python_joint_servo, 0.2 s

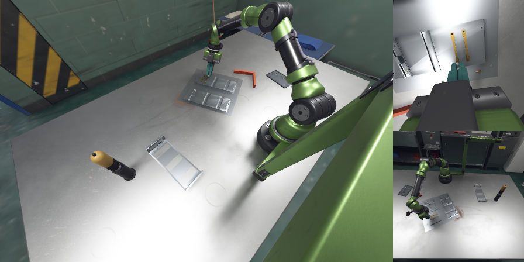R joints 19 56 9 63 -20 80 -154, 528 -91 27, -6 20 -98, 90 44 3, 6. Camera 31 455 531, 39 -35 -85, -66 -75 0
arm.servo_j([0.325, 0.985, 0.157, 1.094, -0.341, 1.389, -2.683])
arm.gripper.move(0.006)

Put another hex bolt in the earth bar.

arm.servo_j([0.320, 0.993, 0.154, 1.082, -0.349, 1.408, -2.685])
arm.gripper.move(0.003)
